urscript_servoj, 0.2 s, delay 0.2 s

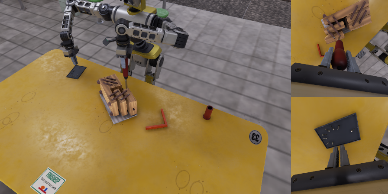R joints 57 91 -78 120 -93 62 111, 326 -364 88, 8 18 -98, -99 -10 -10, 6. L joints 110 39 -86 95 -72 104 -11, 440 164 349, 1 -1 -100, -94 -34 -1, 34. Torso joints 398. Base. Camera 1148 668 1008, -60 -32 -73, -47 88 0
servoj([0.9985, 1.5908, -1.3670, 2.0877, -1.6241, 1.0869, 1.9383]) # right
rq_move(240) # right
servoj([1.9190, 0.6804, -1.4943, 1.6587, -1.2641, 1.8144, -0.1934]) # left
rq_move(175) # left
set_torso([0.398])
set_base([0.000, 0.000, 0.0000])

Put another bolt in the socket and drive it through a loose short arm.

servoj([0.9841, 1.5193, -1.3537, 2.0356, -1.7619, 1.2354, 2.3709]) # right
rq_move(236) # right
servoj([1.9204, 0.6829, -1.4919, 1.6618, -1.2637, 1.8128, -0.1928]) # left
rq_move(254) # left
set_base([0.000, 0.000, 0.0001])
